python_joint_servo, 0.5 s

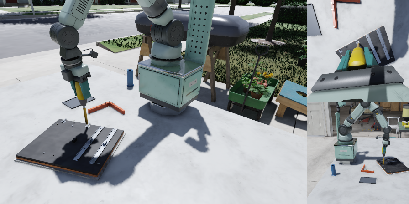R joints 13 35 -1 112 -4 40 -17, 409 -136 184, -14 -2 -99, -12 99 0, 40. Camera 778 489 527, -70 -53 -48, -61 79 3
arm.servo_j([0.221, 0.619, -0.012, 1.946, -0.063, 0.703, -0.300])
arm.gripper.move(0.040)

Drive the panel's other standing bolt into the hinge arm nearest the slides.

arm.servo_j([0.240, 0.602, -0.021, 1.922, -0.049, 0.744, -0.295])
arm.gripper.move(0.030)
